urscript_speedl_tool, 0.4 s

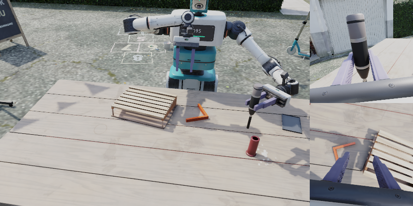R 155 591 1190, -5 94 -34, -99 0 15, 62. L 420 610 890, -86 3 -50, -50 0 86, 36. Base. Camera 875, 0 56 83, 100 0 0

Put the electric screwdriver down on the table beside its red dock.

speedl(in_tool([0.000, 0.000, 0.000, 0.00, 0.00, 0.00]), a=5) # right
rq_move(132) # right
speedl(in_tool([-0.036, -0.096, -0.036, 0.22, -0.01, -0.02]), a=5) # left
rq_move(215) # left
set_base([0.000, 0.000, 0.000])
